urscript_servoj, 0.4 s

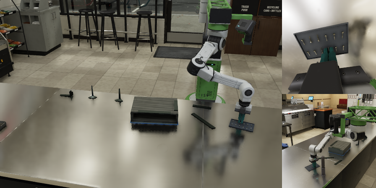R joints 27 81 -115 119 70 -73 112, 731 185 20, 0 0 -100, -26 -96 0, 6. Torso joints 385. Base. Camera 2297 -166 965, -87 -18 -45, -20 98 -1
servoj([0.4687, 1.4213, -2.0128, 2.0726, 1.2169, -1.2694, 1.9593])
rq_move(239)
set_torso([0.385])
set_base([0.000, 0.000, 0.0000])

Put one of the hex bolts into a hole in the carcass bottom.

servoj([0.4598, 1.4817, -2.0168, 2.0967, 1.2593, -1.2407, 1.7293])
rq_move(255)
set_torso([0.376])
